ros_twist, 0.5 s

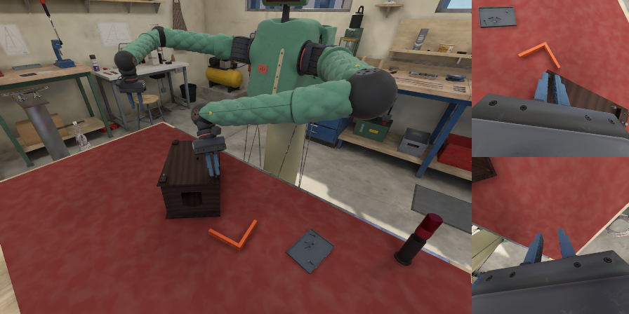R 676 -436 1042, 0 1 -100, 71 -71 -1, 30. L 735 163 964, 32 53 -79, 86 -51 0, 11. Base. Camera 1141 603 1434, -63 -53 -56, -65 76 1

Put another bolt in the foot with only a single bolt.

right_twist: {linear: {x: 0.000, y: 0.000, z: 0.000}, angular: {x: 0.00, y: 0.00, z: 0.00}}
right_gripper: {position: 0.030}
left_twist: {linear: {x: -0.019, y: 0.067, z: 0.026}, angular: {x: 0.04, y: 0.32, z: -0.18}}
left_gripper: {position: 0.011}
cmd_vel: {linear: {x: 0.000, y: 0.000}, angular: {z: 0.000}}
